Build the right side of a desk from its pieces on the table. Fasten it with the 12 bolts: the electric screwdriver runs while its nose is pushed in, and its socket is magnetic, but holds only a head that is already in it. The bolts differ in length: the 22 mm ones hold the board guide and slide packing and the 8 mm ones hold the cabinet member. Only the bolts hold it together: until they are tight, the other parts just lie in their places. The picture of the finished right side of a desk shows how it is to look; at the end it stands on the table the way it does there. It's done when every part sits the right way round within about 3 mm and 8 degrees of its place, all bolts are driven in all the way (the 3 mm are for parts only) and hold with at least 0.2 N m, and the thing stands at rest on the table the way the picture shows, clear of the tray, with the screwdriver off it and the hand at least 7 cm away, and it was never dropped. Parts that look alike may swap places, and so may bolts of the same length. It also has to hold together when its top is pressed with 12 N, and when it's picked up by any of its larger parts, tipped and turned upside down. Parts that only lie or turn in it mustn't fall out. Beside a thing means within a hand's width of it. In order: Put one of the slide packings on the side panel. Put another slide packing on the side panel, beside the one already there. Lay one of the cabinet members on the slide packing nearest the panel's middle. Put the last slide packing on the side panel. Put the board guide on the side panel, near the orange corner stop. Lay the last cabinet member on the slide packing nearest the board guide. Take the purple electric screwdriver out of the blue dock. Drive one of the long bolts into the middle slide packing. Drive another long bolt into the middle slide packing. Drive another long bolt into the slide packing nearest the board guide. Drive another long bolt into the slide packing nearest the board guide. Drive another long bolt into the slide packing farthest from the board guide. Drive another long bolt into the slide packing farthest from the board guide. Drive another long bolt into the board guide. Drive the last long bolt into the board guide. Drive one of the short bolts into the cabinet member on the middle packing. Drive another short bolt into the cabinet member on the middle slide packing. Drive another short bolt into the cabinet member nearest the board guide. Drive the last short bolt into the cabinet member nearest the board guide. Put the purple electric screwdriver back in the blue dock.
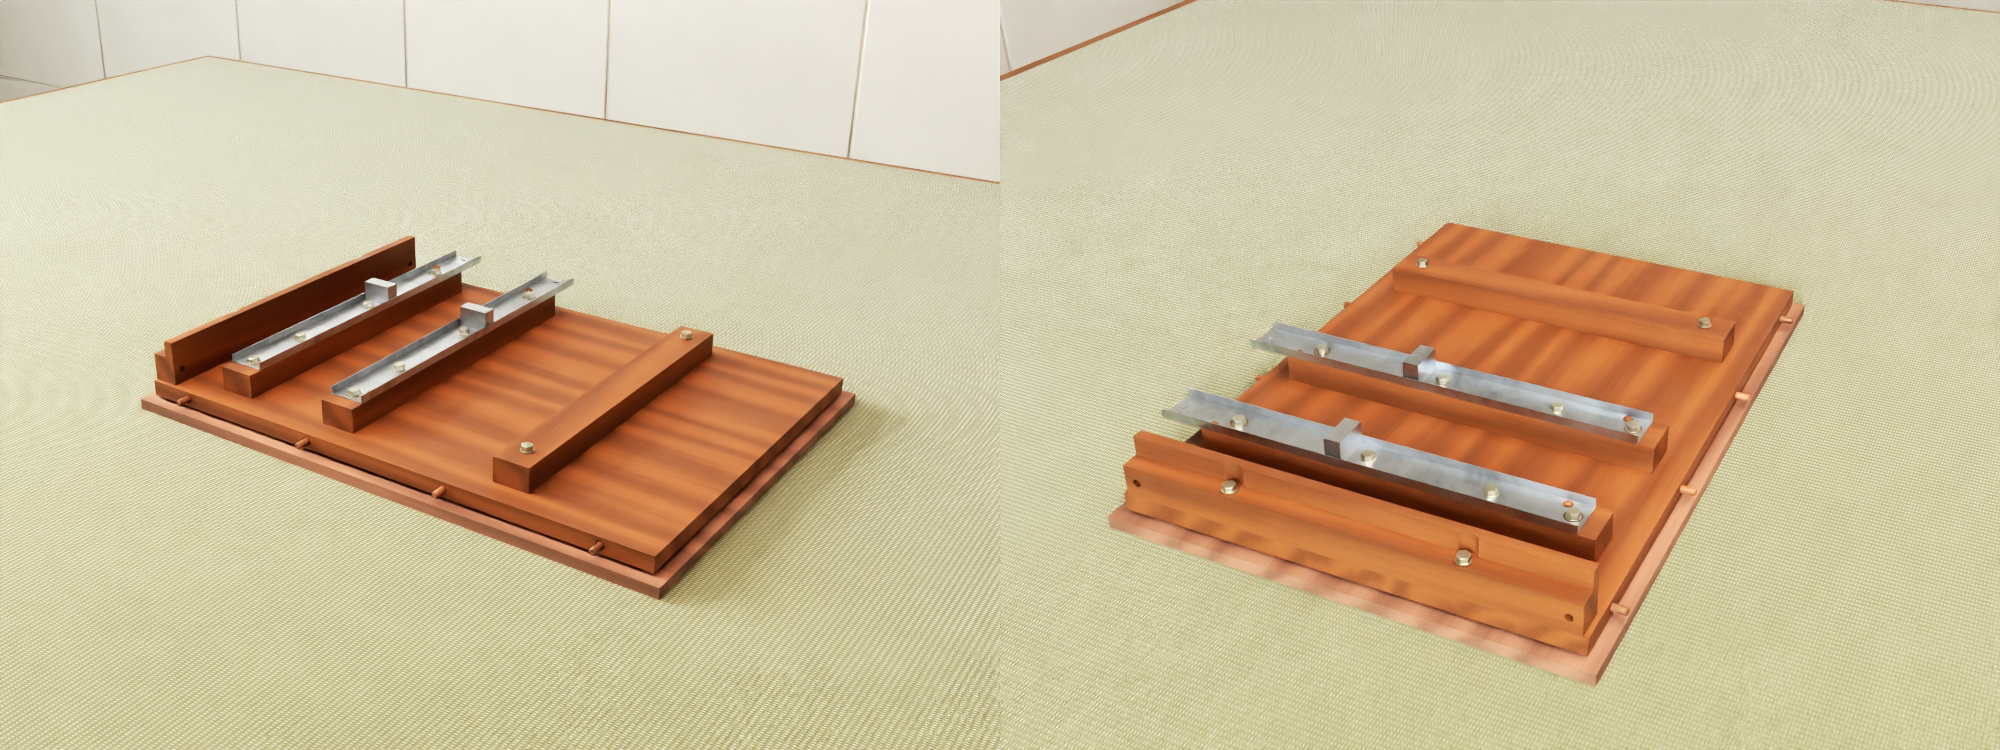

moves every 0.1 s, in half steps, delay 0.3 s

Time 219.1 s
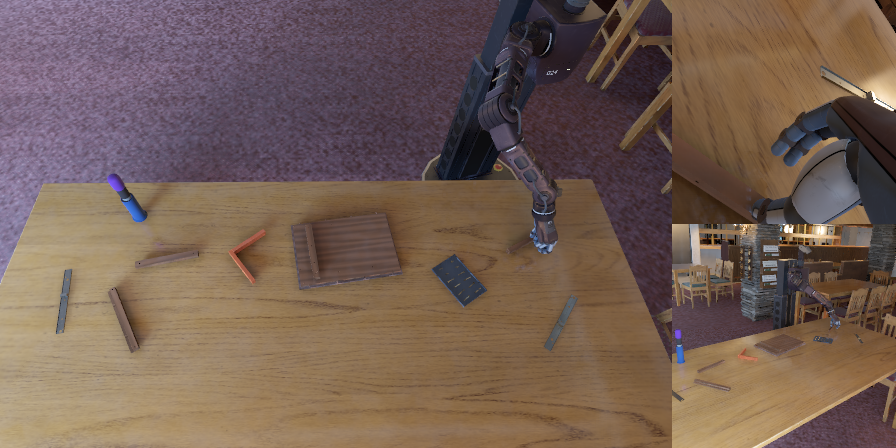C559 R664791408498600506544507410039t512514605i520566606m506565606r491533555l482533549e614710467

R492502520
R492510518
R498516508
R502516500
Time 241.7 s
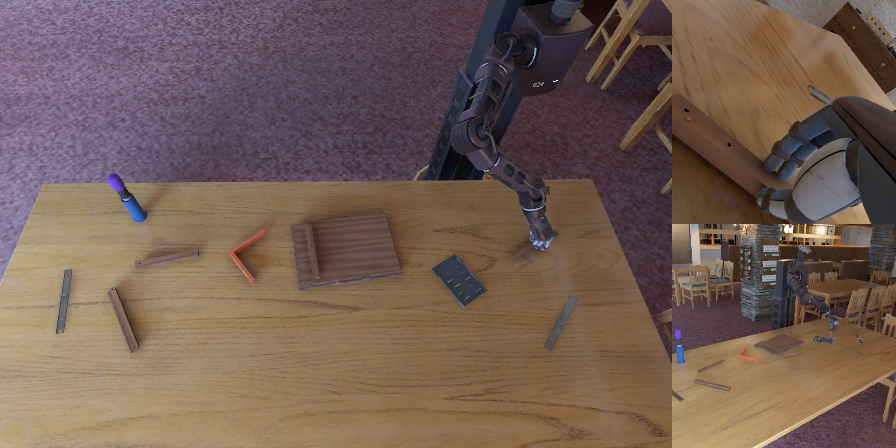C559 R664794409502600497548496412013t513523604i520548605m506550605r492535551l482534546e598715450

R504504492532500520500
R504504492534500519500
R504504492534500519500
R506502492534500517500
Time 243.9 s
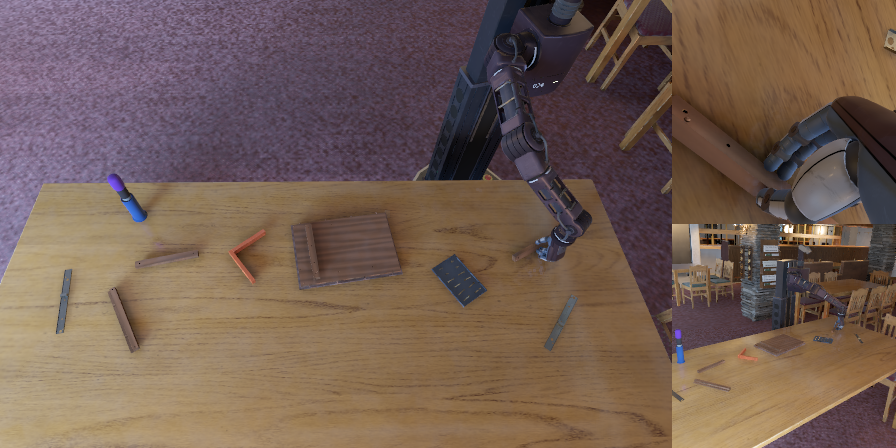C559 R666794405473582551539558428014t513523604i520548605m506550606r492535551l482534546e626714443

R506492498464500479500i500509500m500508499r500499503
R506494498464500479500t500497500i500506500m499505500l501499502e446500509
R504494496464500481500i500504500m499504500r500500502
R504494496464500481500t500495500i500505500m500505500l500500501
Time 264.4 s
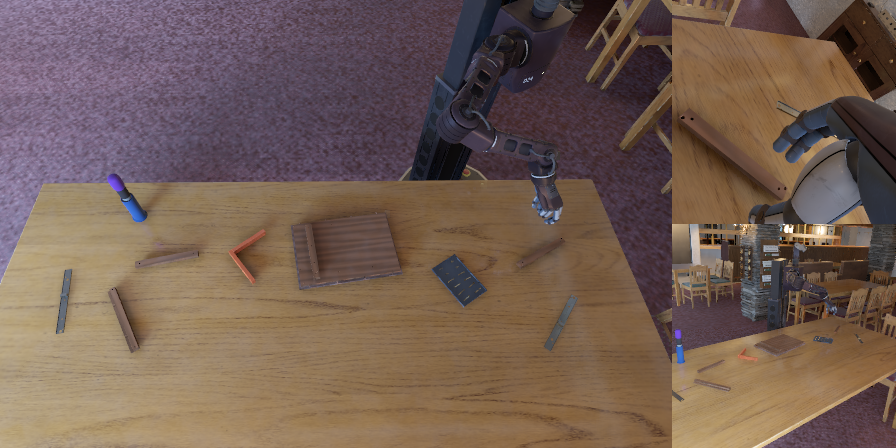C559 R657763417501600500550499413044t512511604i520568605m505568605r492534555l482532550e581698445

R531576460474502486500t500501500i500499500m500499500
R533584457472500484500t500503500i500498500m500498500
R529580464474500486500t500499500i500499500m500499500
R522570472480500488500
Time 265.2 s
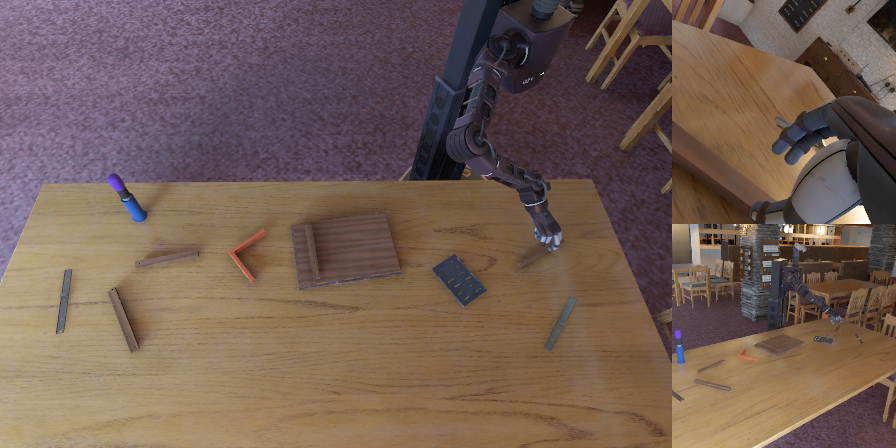C559 R666787404515596475547471417040t512513604i520565605m505566605r492534555l482532550e592717442

R500514504
R500504502
hold
Rt500505500i500495500m500495500
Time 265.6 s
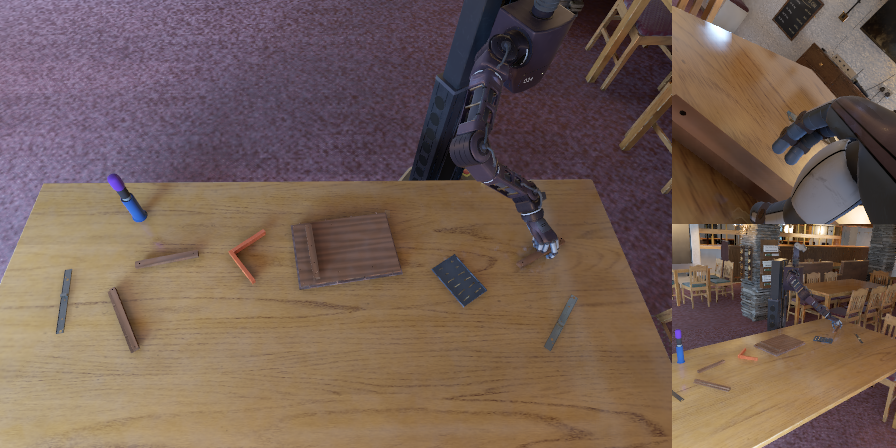C559 R667794402517595473547468417040t512513604i520566605m505566605r492534555l482532550e595720442

hold
Rt500505500i500495500m500495500
Rt500504500i500494500m500495500
Rt500504500i500494500m500495500
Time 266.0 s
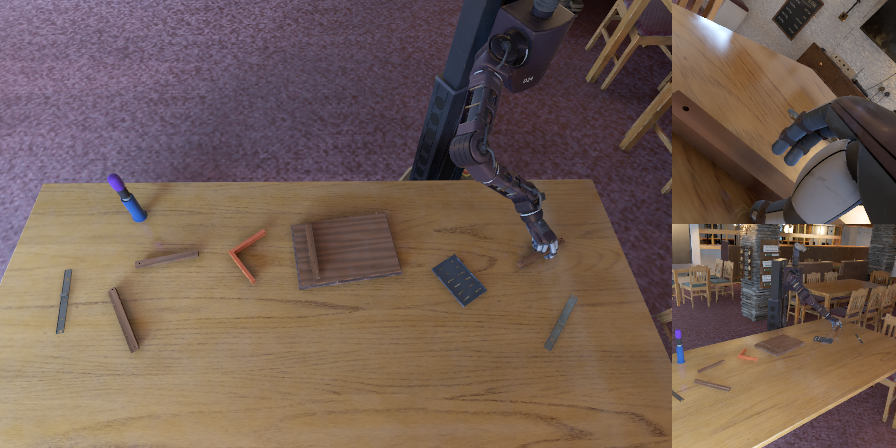C559 R667794403517595473547468417033t512516604i520562605m505562605r492534555l482532550e595720442

Rt500504500i500494500m500495500
Rt500504500i500494500m500495500
Rt500504500i500494500m500495500
Rt500504500i500499500m500495500
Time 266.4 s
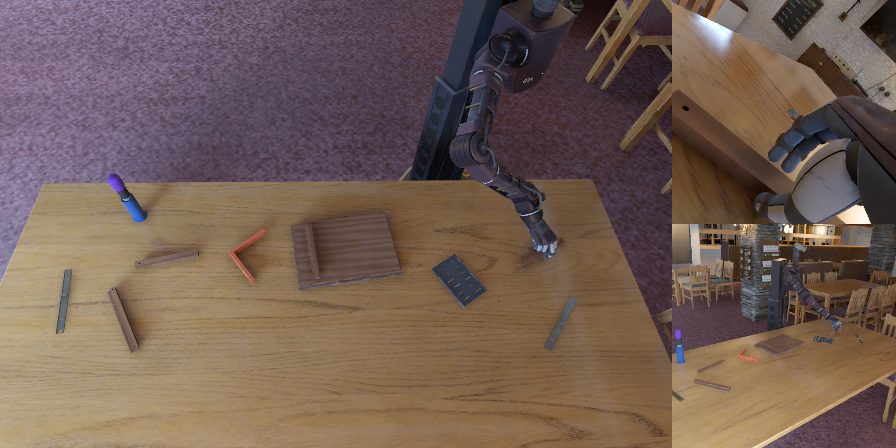C559 R667794403517595473547468417022t513521604i520555606m505556605r492534555l482532550e595720442

Rt500502499i499497499m500499499
Rt500504499i499496499m500499499r500500499l500501499
Rr500500498l500500498
Rt500506499m500497499r500500497
Rl500500498
Ri500496499r500501498
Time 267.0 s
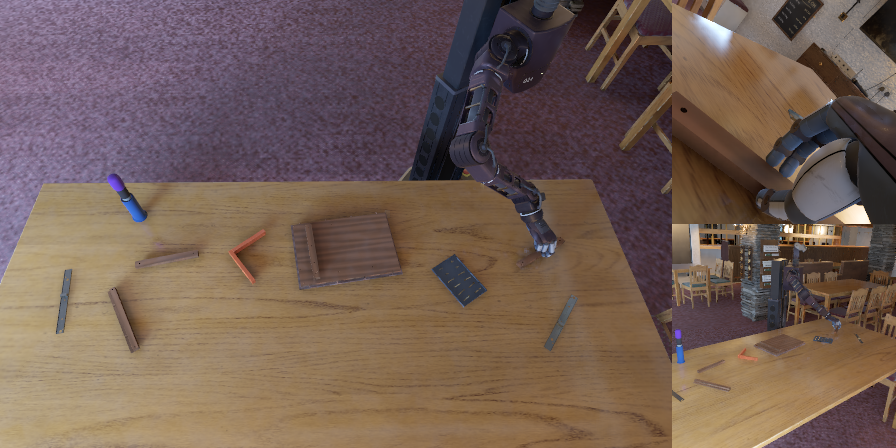C559 R667794403517595473547468417017t513523604i520552606m505553605r492534555l482533549e595720442

hold
Ri500497499m500497499l500501499
hold
hold
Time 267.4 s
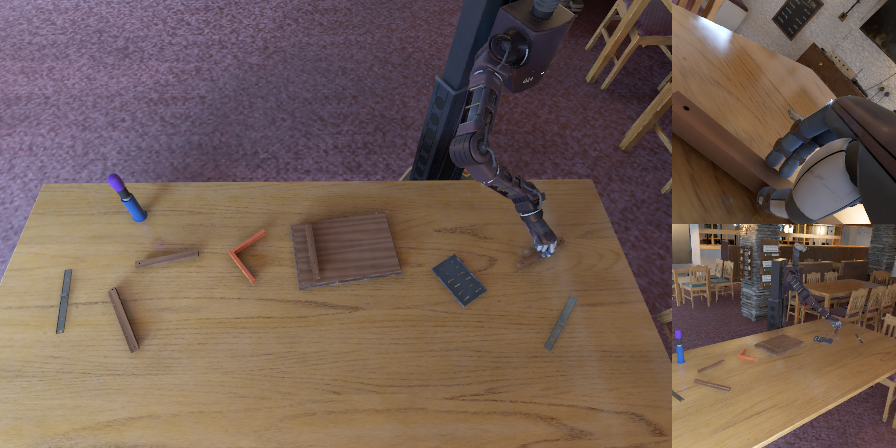C559 R667794403517595473546468417013t512525604i520550605m505552605r492534552l482533547e595720442

R502500500502500504500
R502500500508500506500
R504498496518500512500
R506498494526500516500
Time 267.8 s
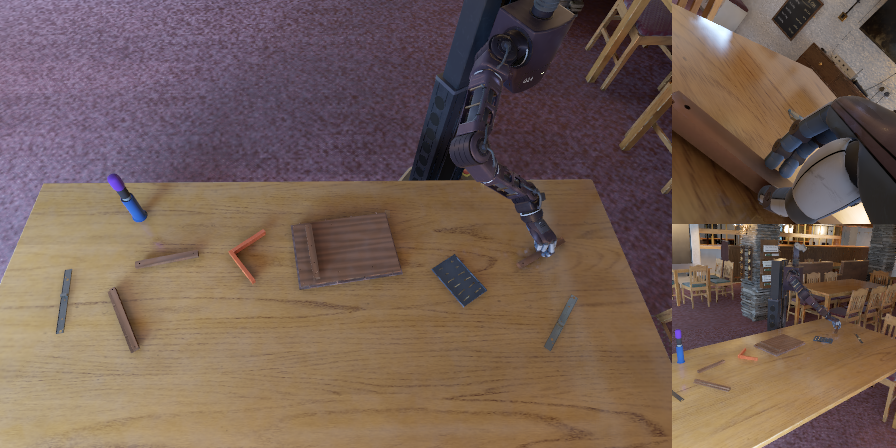C559 R667794403516595473547469417013t512525604i520550605m506552605r492535551l482534546e595720442

R508498492532500518500
R506498494532500518500
R506498492532500520500t501504499
R506498492534500519500
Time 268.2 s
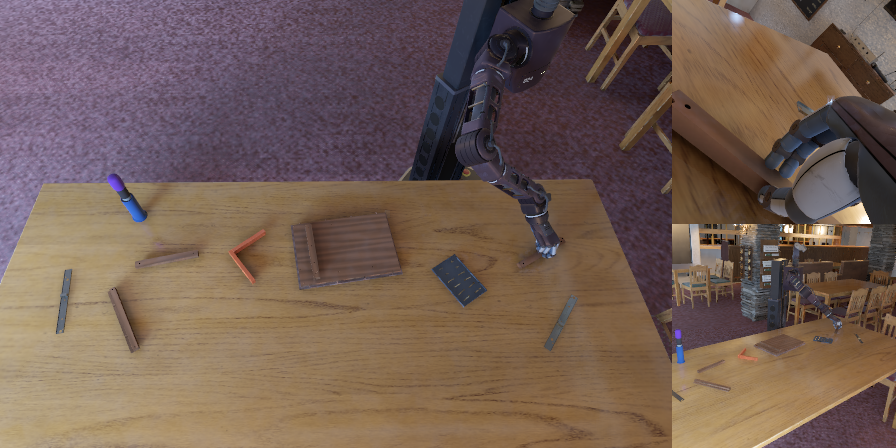C559 R668794402506599491549489413013t512525604i520550605m506552605r492535551l482534546e599715439

R506498490534500519500
R506498490532500518500e548482491
R506498490532502520500e542502495
R506498492534502519500
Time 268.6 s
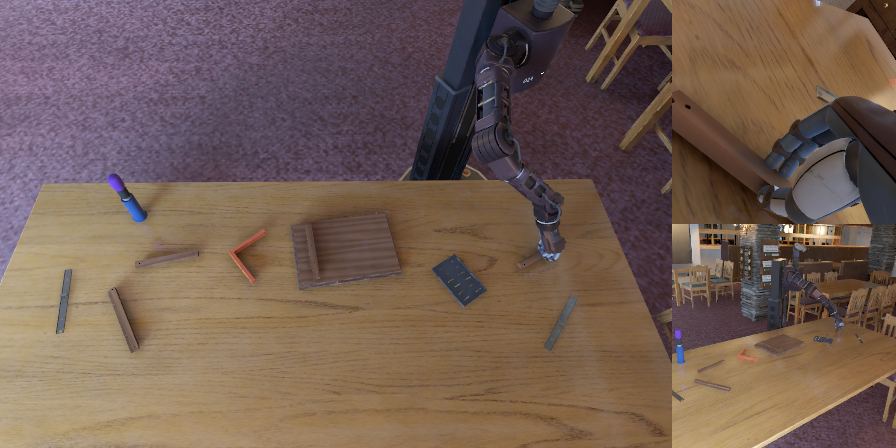C559 R668794401495599511549512414013t513525604i520550605m506552605r492535551l482534546e608707436

R508500494534500519500
R508500494532498518500
R508500494532500518500t500504499
R506500494532500518500i499499500
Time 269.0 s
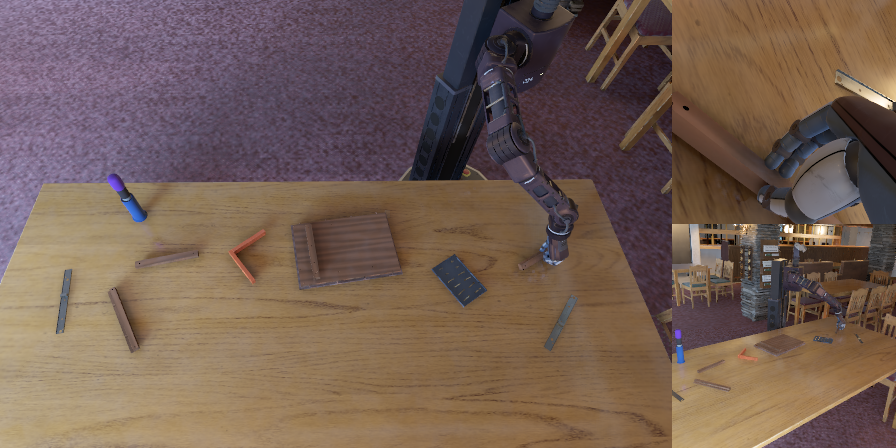C559 R669794399482593532545537419013t513525604i520550605m506552605r492535551l482534546e617708435

R506500496528500516500
R506500498520500512500m500496499
R502498500512500508500
R500498502
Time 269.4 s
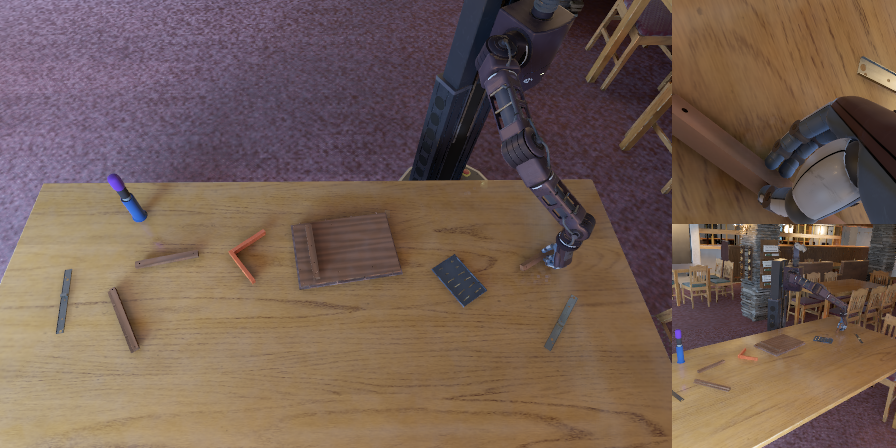C559 R669794398472581551540558429013t513525604i520550605m506552605r492535551l482534546e631715437

Rm499496498
hold
hold
hold
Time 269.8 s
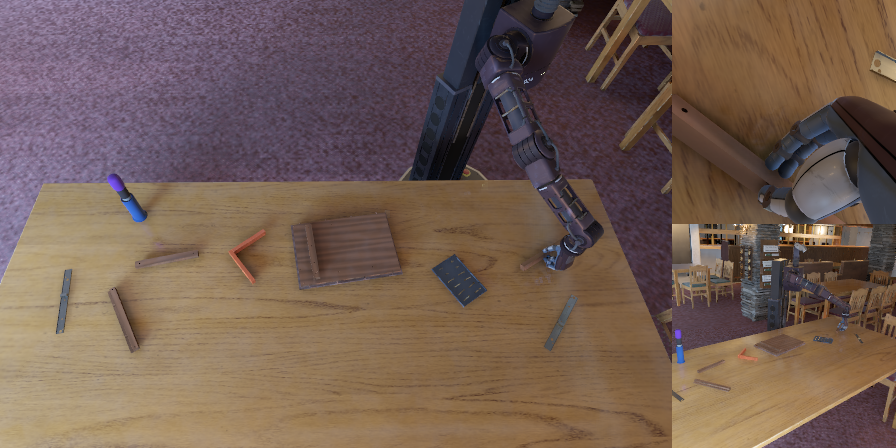C559 R670794398469577556538564433013t513525604i520550605m506552606r492535551l482534546e637718439

R500498502496500498500t500502500m500498499
R502498500492500496500t500501500i500499500m500499500
R502496498484500490500t500498500i500502500m500502500
R502494496476500486500t500496500i500504500m500504500
R502492496470500482500t500499500i500501500m500501500e436460485
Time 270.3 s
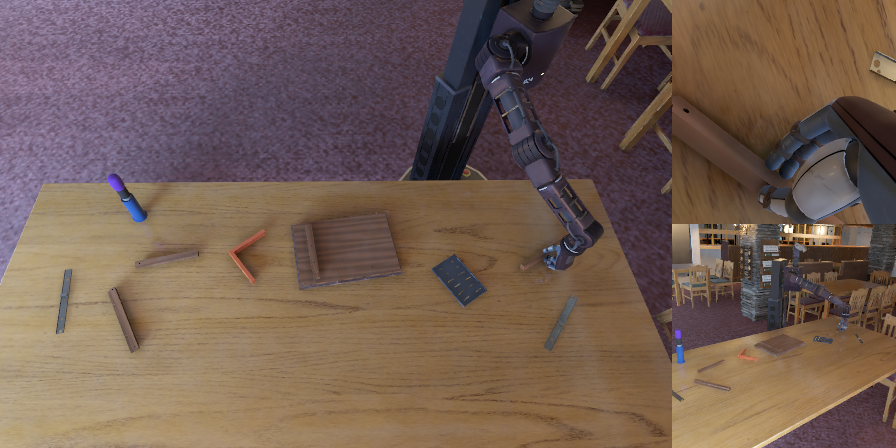C559 R670794398470578554538562432013t512525604i519550605m505552605r492535551l482534546e635717438

R504490496466500481500t500496500i500508500m500506500r500500501l500500501
R504492496464500481500t500495500i500509500m500507500r500499503l500499503
R504494496466500481500r500499503
R504494496466500481500t500495500i500506500m500505500
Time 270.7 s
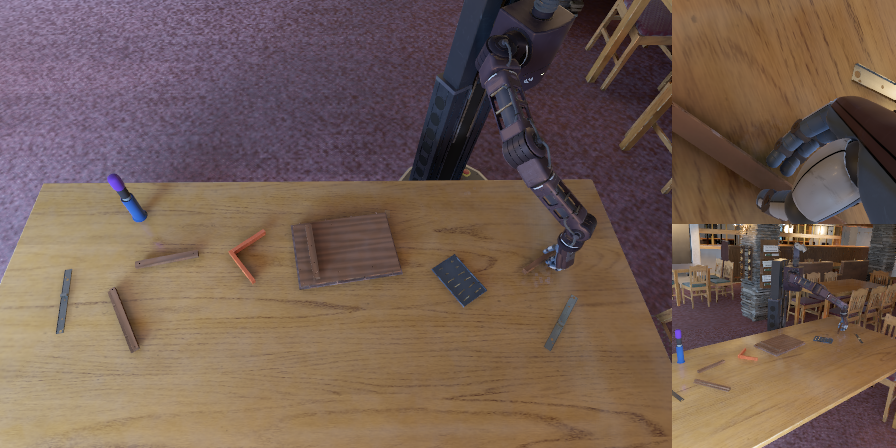C559 R670793396478589540544546423018t512523604i520552605m505554606r492535551l482534546e624710435

R504494496466500479500r500500501l500500501
R504492498466500479500t500495500i500505500m500505500r500500501
R504490498472500482500
R502490500480500488500t501496500i500504500m500504500
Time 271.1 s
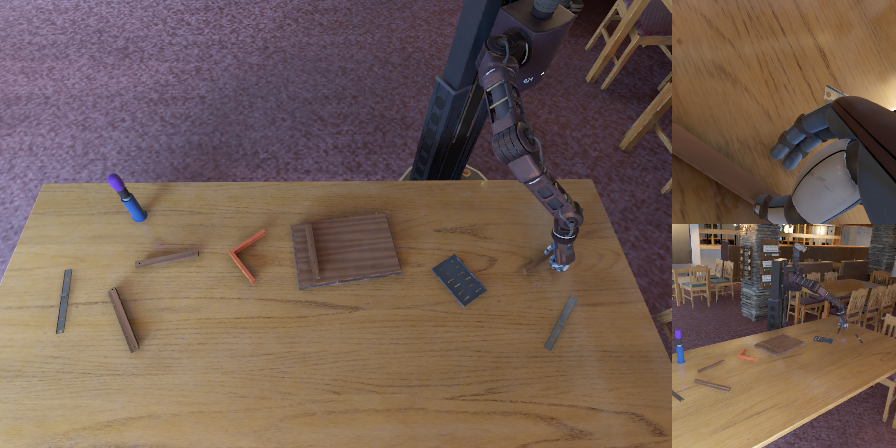C559 R672792394492599515549517414034t512516604i520563605m505563605r492534554l482533549e615706435

R498492506
R494496516496500498500
R490504520t500499500
R490512518
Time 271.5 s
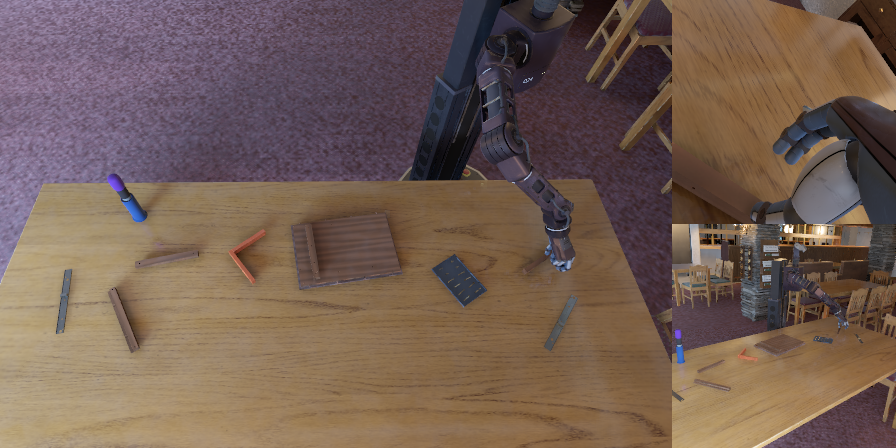C559 R672791393500600501550501413042t513512604i520567605m505567606r492534555l482533550e609708436

R496518508
R502514498
R508508492
R510500488
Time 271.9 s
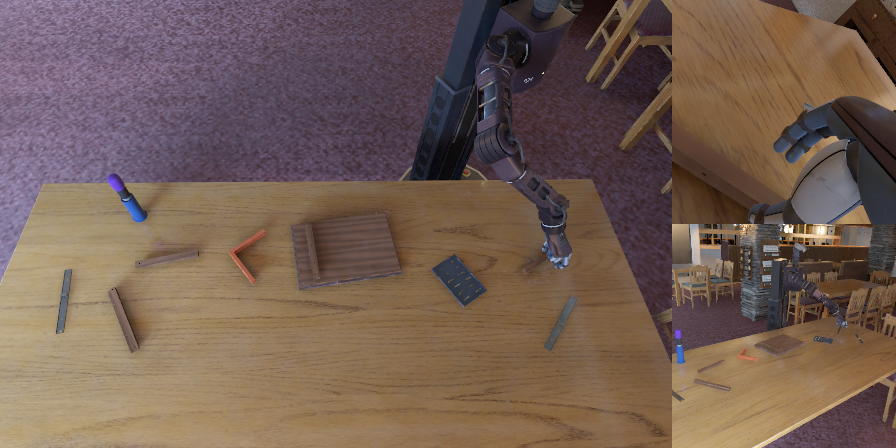C559 R671792396501600501550500413044t513511604i520568605m505568606r492534555l482533550e607710436

R510496486
R510494486
R508496486
R510496488
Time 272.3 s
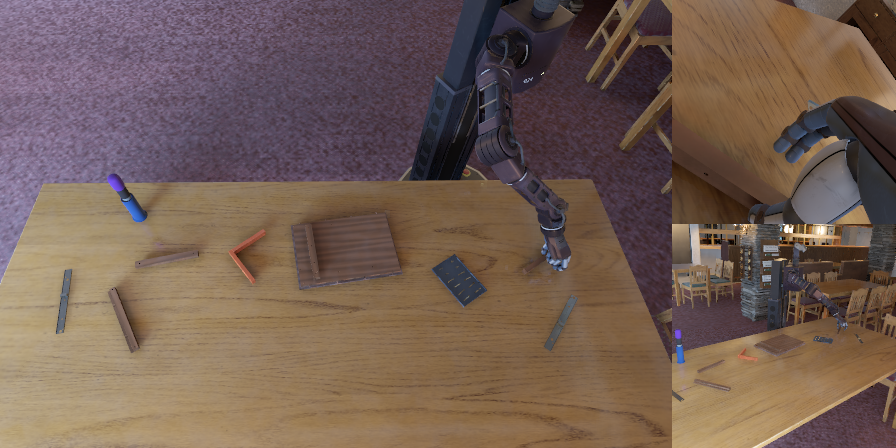C559 R672794394501600501550500413044t513511604i520568605m505568606r492534555l482533550e609710436

R508492488
R506482492
R500468500
R494454512
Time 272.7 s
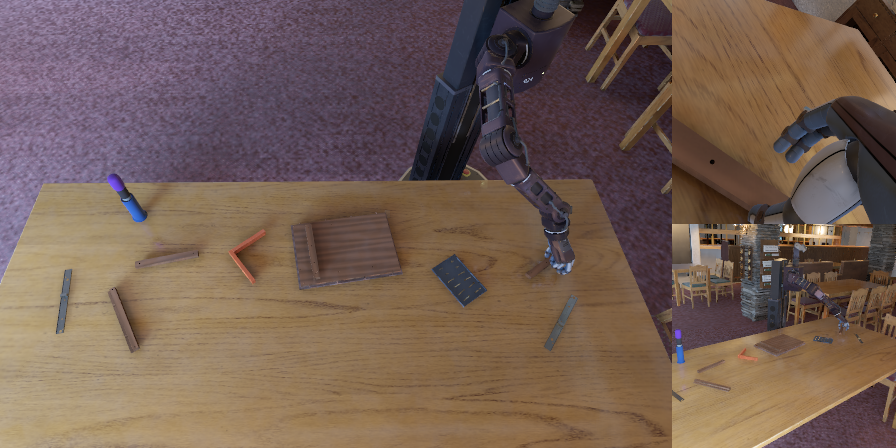C559 R674793391501600501550500413044t513511604i520568605m505568606r492534555l482533550e612710436

R482442528
R471432542
R461424555e428452513
R457422561
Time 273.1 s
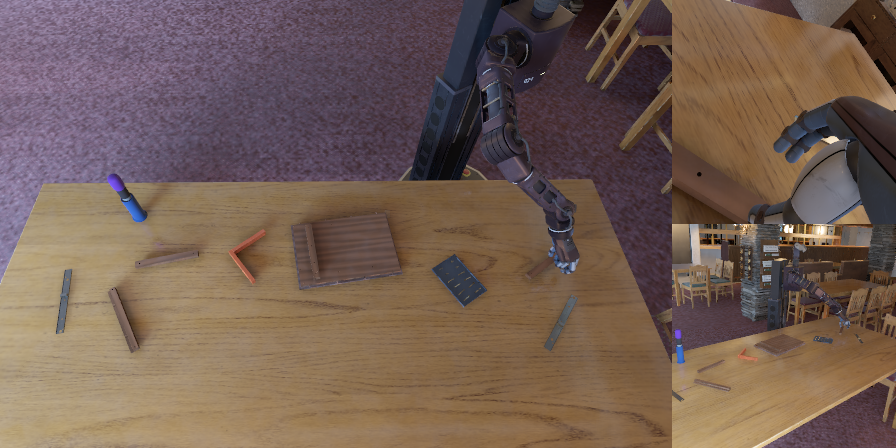C559 R673787391501600500550500413045t513511604i520568605m505568606r492534555l482533550e608705435

R459422563
R463434559
R471446546
R480462532
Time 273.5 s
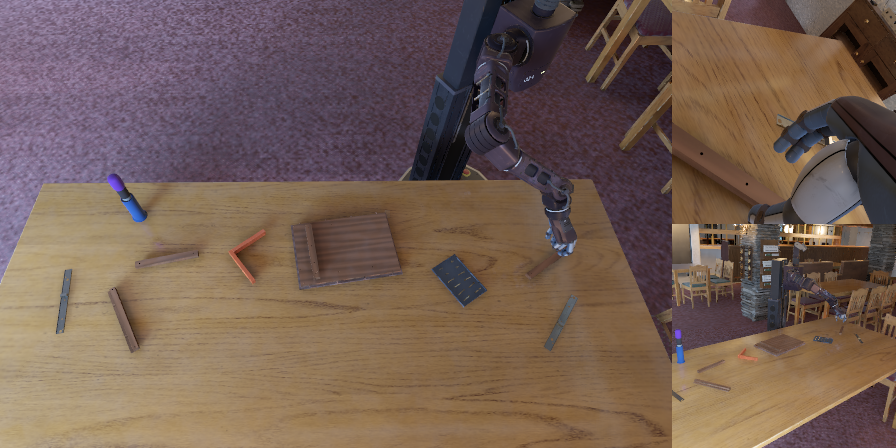C559 R666772401501600500549499413045t513511604i520568605m505568606r492534555l482533550e593697439

R490480516
hold
hold
hold
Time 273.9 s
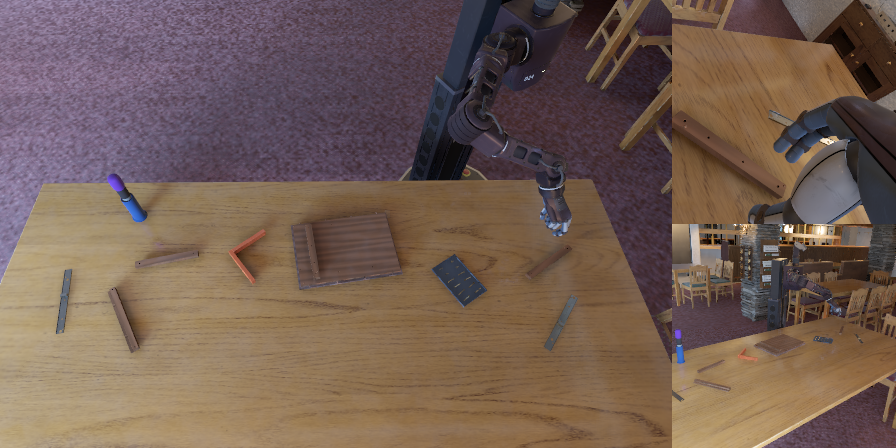C559 R660762409501600500549500413045t513511604i520568605m505568606r492534555l482533550e586694442

hold
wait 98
B506496500
B519490500
B531483500
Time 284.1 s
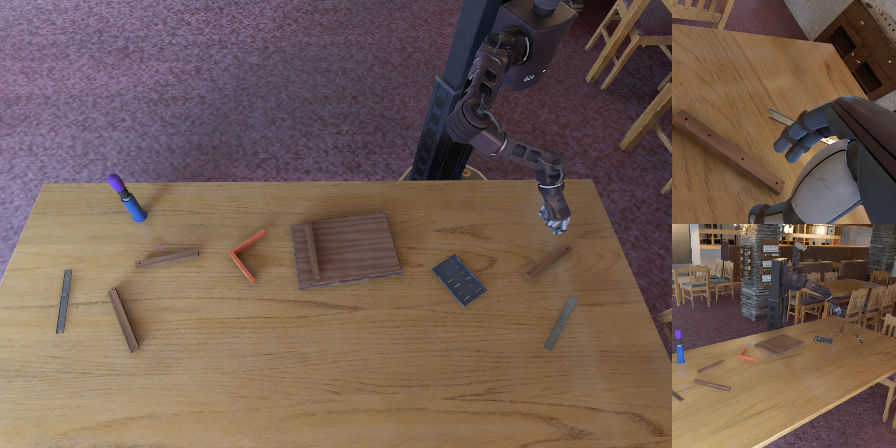C559 R660762409501600501550500413045t513511604i520568605m505568606r492534555l482533550e586694442

B535480500
B531482500
B519489500
R502492512
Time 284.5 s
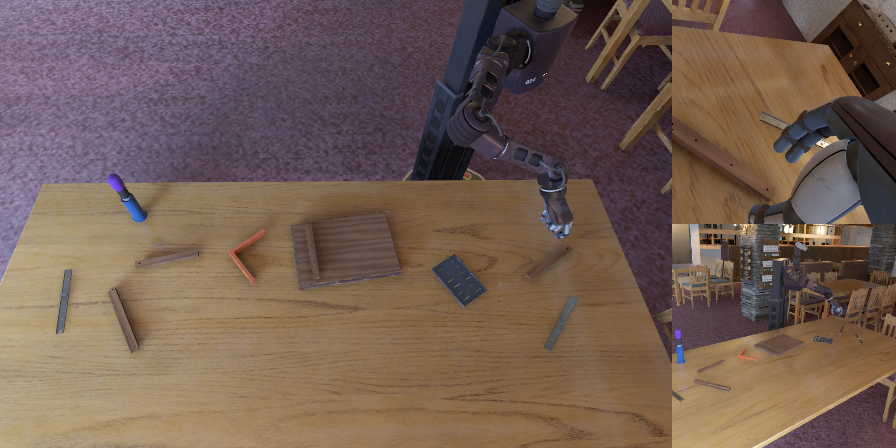C559 R660762399501600500550500413045t513511604i520568605m505568606r492534555l482533550e586694430

hold
hold
hold
hold
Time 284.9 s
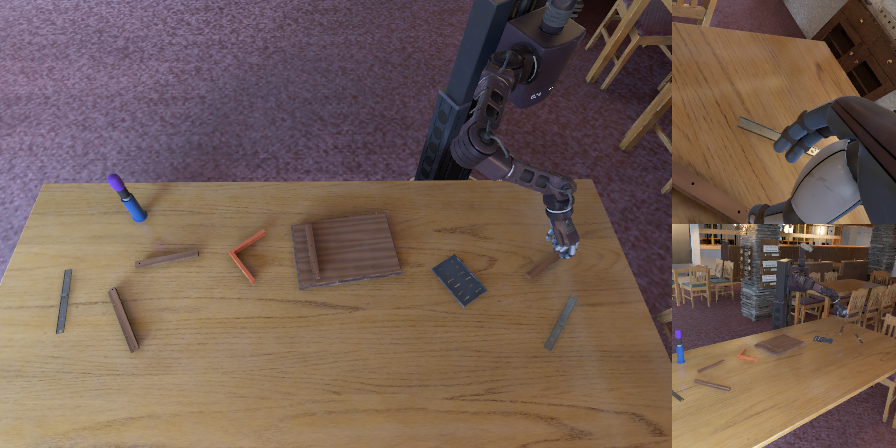C559 R660762391501600501550500413045t513511604i520568605m505568606r492534555l482533550e586694424

hold
hold
hold
hold
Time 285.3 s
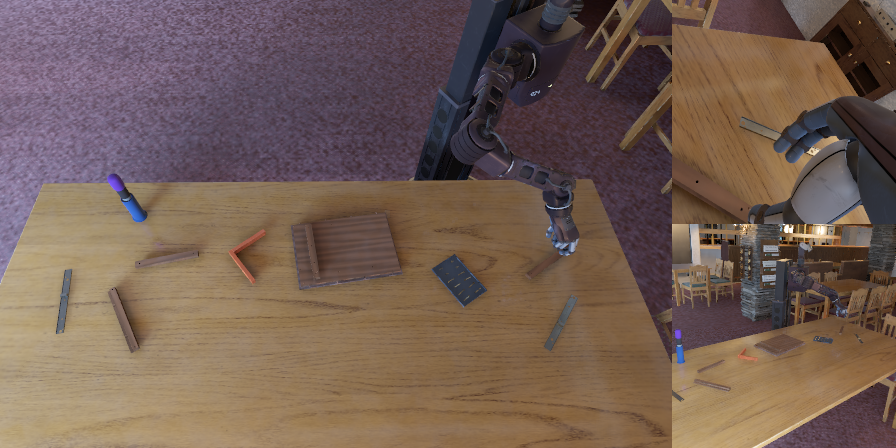C559 R660762391501600501550500413045t513511604i520568605m505568606r492534555l482533550e586694424

hold
hold
hold
hold
R500498508
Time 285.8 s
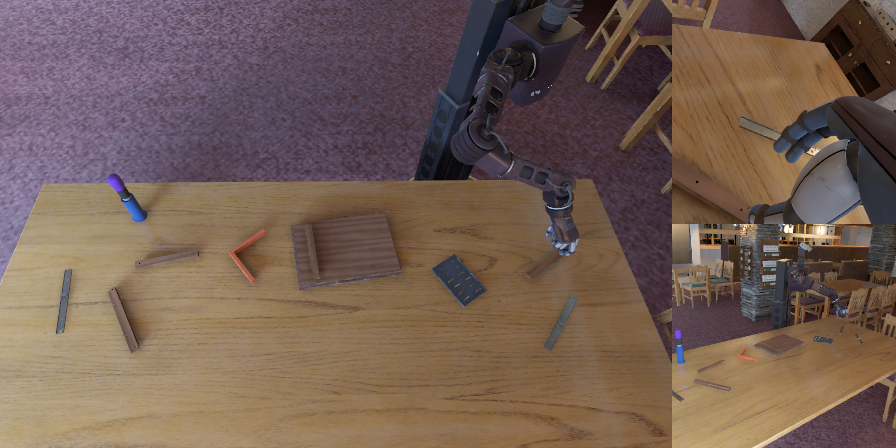C559 R660762391501600501550500413045t513511604i520568605m505568606r492534555l482533550e586694424

R500498516500498500500
R498498532500496500500
R497500550500494500500
R495498562500494500500
R495498564500494500500
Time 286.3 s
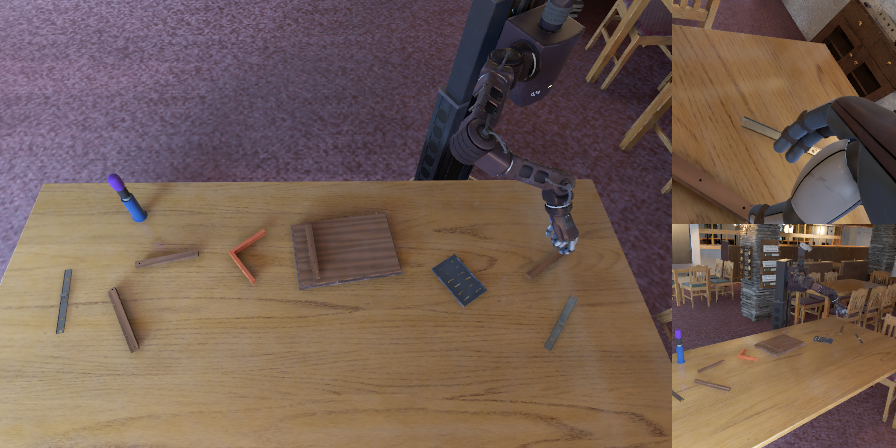C559 R660762394501600500551500414045t513511604i520568605m505568606r492534555l482533550e585694425

R497498552
R499500538500496502500
R500500522
hold
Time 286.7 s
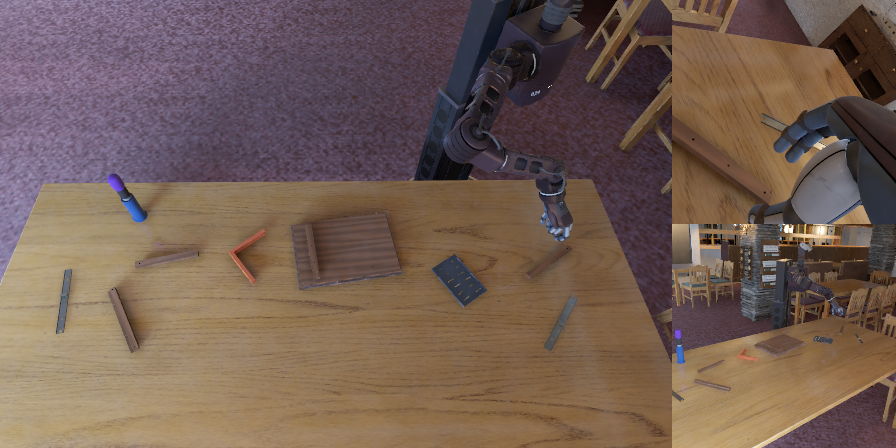C559 R659762405501600500554500416045t513511604i520568605m505568606r492534555l482533550e582695426

hold
hold
hold
hold
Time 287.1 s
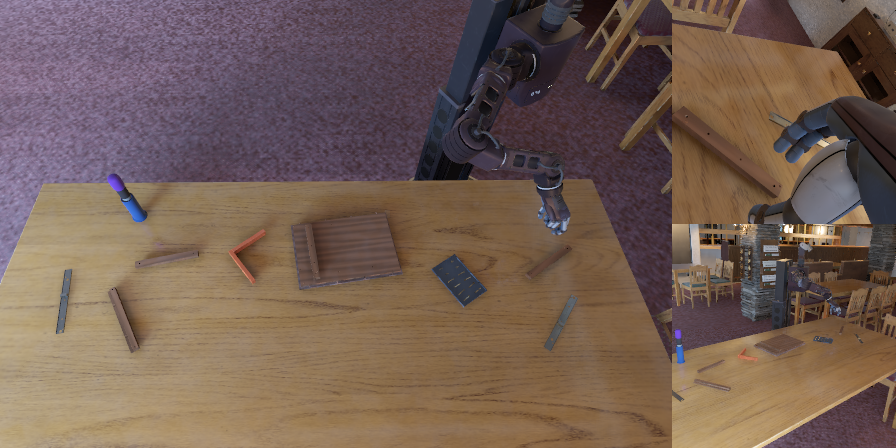C559 R659762408500600500555500416045t513511604i520568605m505568606r492534555l482533550e582696427

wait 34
Ri500499500
R504506498498500498500
R510516494496500496500t500501500i501500500m500499500
R518534486490500492500i501500500
R524548478486500490500e524528490
R532566470480500486500t500501500i500499500m500499500
R539578463476500484500t500501500i499498500
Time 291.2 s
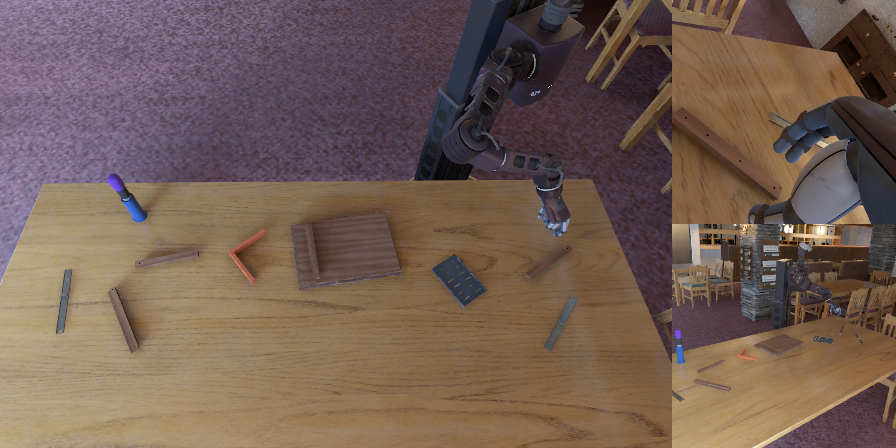C559 R660764407502600499555498416044t513511604i520567605m505567606r492534555l482533550e583698426

R539586463474500484500t500505500i499497500m500497500r500500499
R536582467476498484500t500501500i500499500m500499500r500500501e542570495
R528576476482498486500
R520564486488500490500r500500501
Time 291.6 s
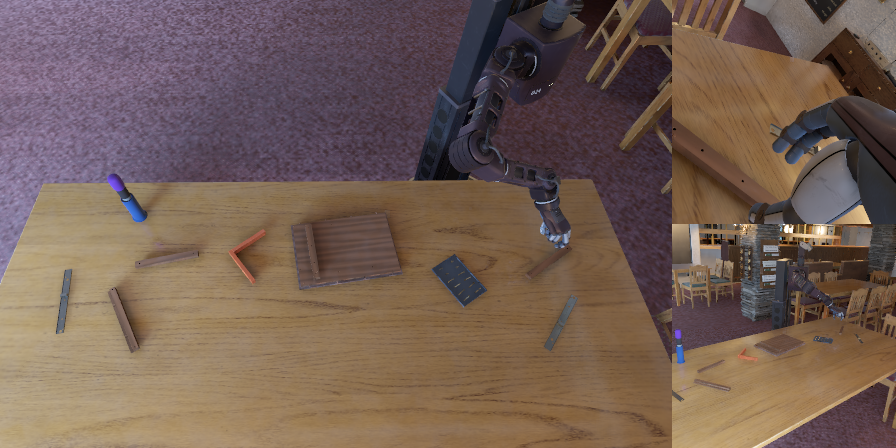C559 R667777400511598485554482418041t513512604i520566606m505566606r492534555l482533550e590708424

R510548494
R504532498496500498500
R500520500
R502510502
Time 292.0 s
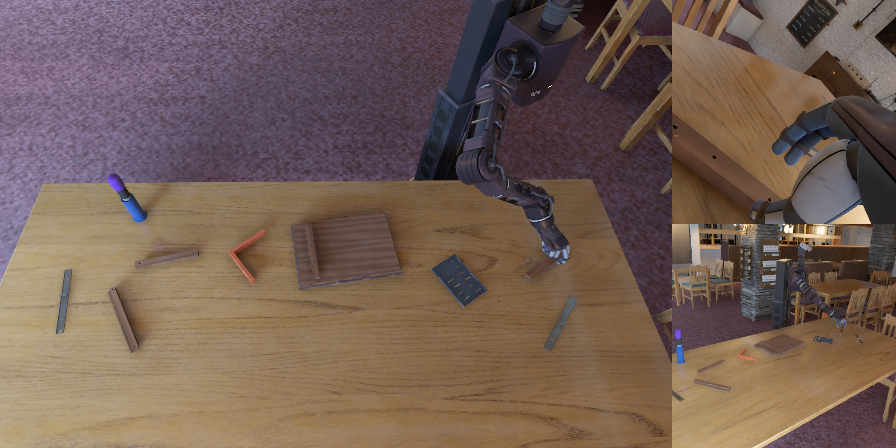C559 R672791395518595475552469420040t513513604i520565606m505565606r492534556l482533550e596719424

hold
R502504500
Rt500503501i500496500m500496500
Rt500504501i500494500m500495500
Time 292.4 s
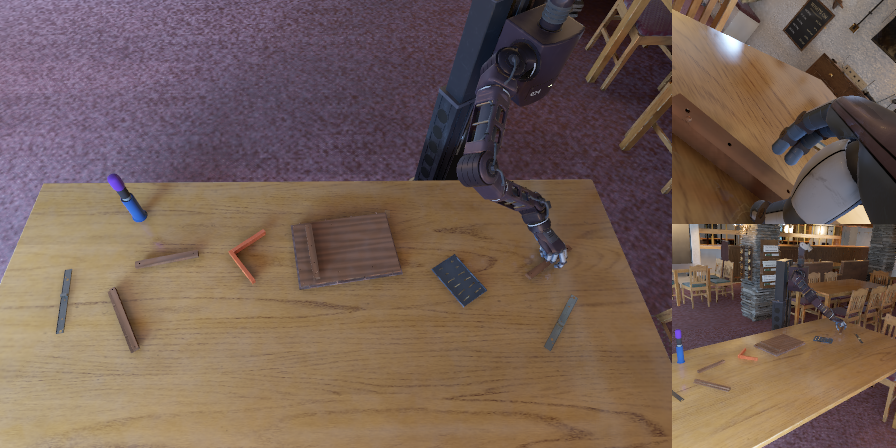C559 R672794395519595474552468421039t512514604i520565606m505565606r492534556l482533550e597720424

Rt501505500m500495500
Rt501506500i500494500m500494500
Rt500505500i500494500m500494500
Rt500504500i500494500m500494500
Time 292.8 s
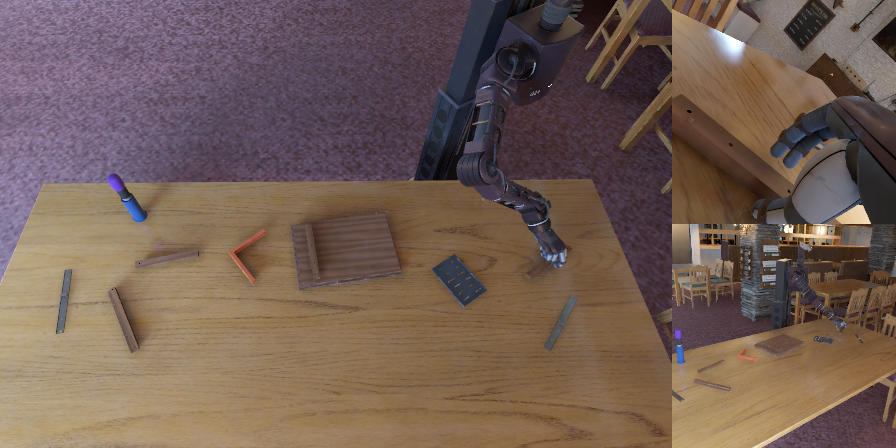C559 R672794395519595474552468421031t512517605i520560606m505561606r492534556l482533550e597720424

Rt500505500i500494500m500494500
Rt500505500i500494500m500494500
Rt500505500i500499500m500499500
Rt500504499i499497499m500498499r500500499
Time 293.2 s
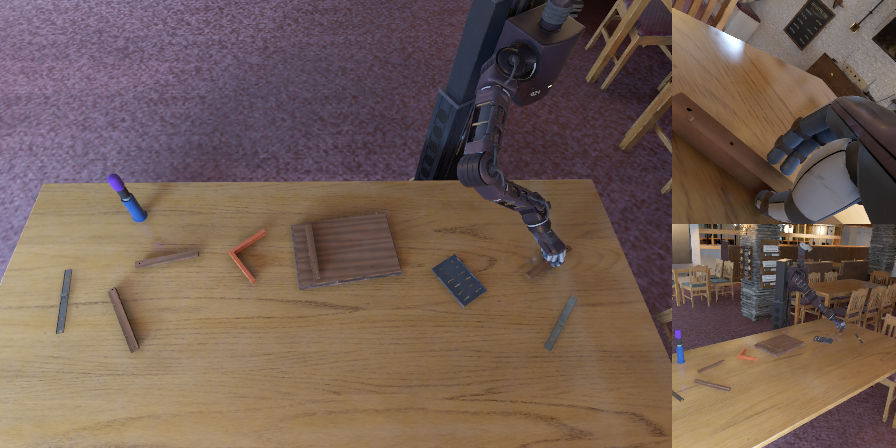C559 R672795395519595474552468421018t513523605i520553606m505554606r492534556l482533550e597721424

R500502502t500505498m500497498r500500498l500500498
Rr500500497
hold
Rm500498499r500500498l500501498
Rr500501498
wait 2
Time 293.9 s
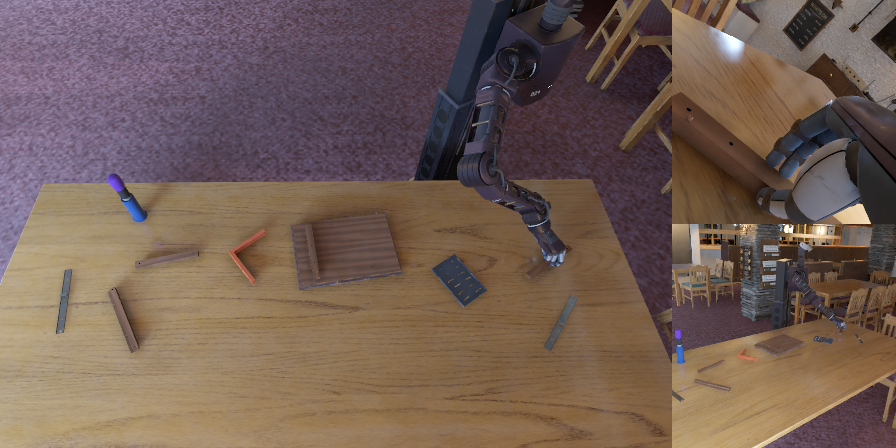C559 R672795395519595474552468421016t513524604i520552606m505552605r492535551l482534546e597721424

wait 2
R500500500504500502500
R502498498508500506500
R502498496516500512500
R504496492524500518500e526460480
R506496492530502522500
R506496490532502522500
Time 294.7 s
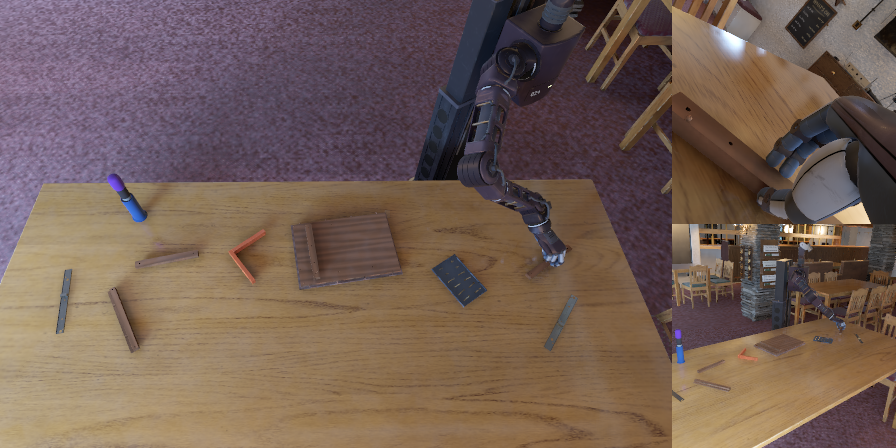C559 R672795395517596477553472420016t513524604i520552606m505552605r492535551l482534546e598719423

R506496492532500522500
R506498490532500522500t501504499
R506498490532500522500i500497499e548466487
R508498492532500522500t500504499m500499500e544480491
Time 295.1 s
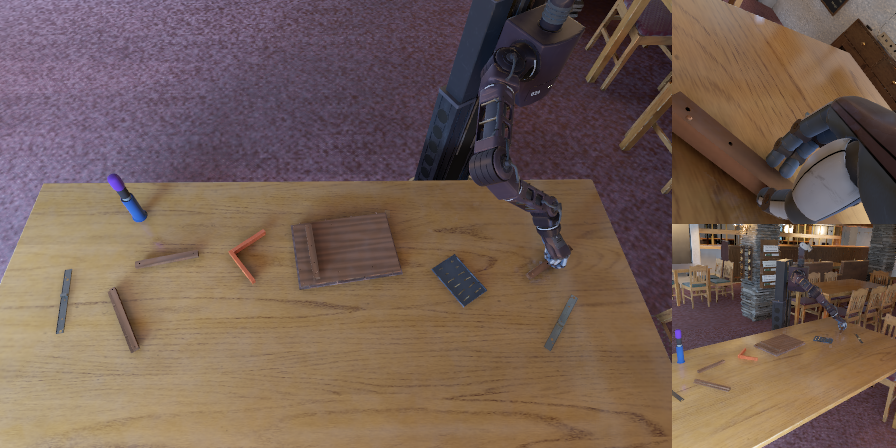C559 R672794393503600497555495416016t513524604i520552606m505552605r492535551l482534546e605710419

R506498492530500522500
R506500492532500522500e544500497
R506500492532500522500m500498500
R508500494532500520500
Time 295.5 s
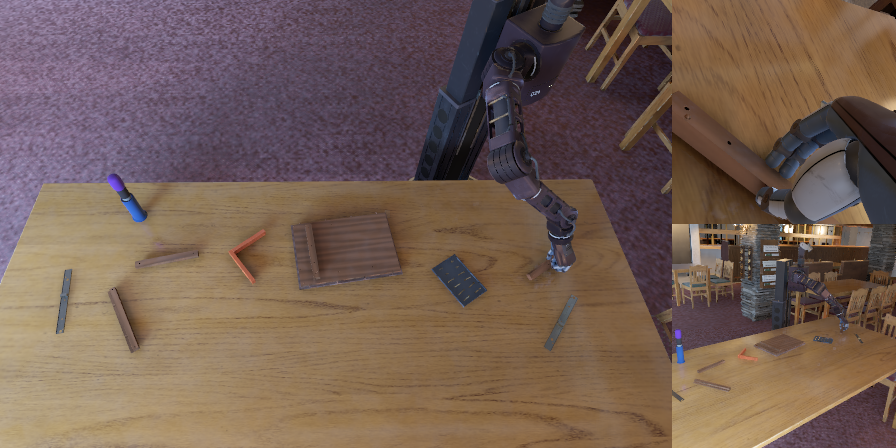C559 R673794392487597520553524419014t513524604i520551605m505552605r492535551l482534546e614705417

R508502494530500520500m500497499
R508502494530500520500
R506502496528500518500
R506500500522500514500
